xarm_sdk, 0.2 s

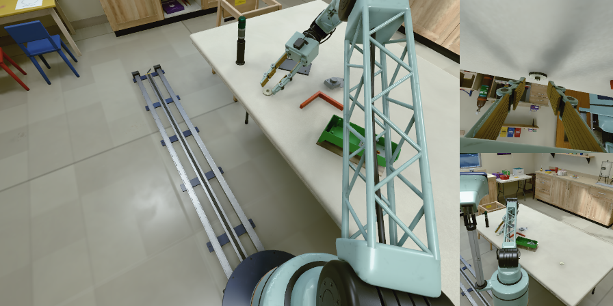R 832 67 36, -61 64 -47, -72 -69 0, 56. Base. Head 2 57. Camera 50 213 664, 55 2 -84, 4 -100 0
arm.set_servo_cartesian([831.6, 67.2, 36.5, -179.9, 62.2, -46.0])
arm.set_gripper_position(270)
base.move(0.0, 0.0, 0.0)
head.move(2.5, 56.6)

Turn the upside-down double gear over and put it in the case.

arm.set_servo_cartesian([832.1, 67.2, 31.3, -179.9, 62.2, -46.0])
